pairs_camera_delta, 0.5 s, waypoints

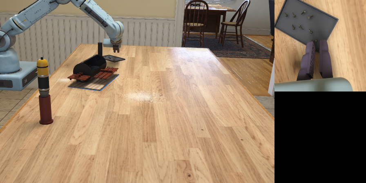R -121 -248 1908, 1 49 87, 100 5 -4, 10. Base. Camera 488, 3 -94 -34

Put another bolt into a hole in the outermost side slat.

position x=-41 y=+6 z=+68 rotation rx=+16.7 ry=-24.0 rz=-5.8 | base forward=+0 left=+0 turn_left=+0.0
